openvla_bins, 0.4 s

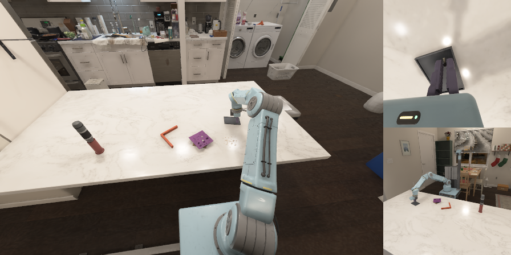R 326 -48 924, 25 73 64, -23 68 -69, 8. Base. Camera 1398, 0 -71 -70

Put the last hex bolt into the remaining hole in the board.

128 131 131 128 126 126 64 128 128 128
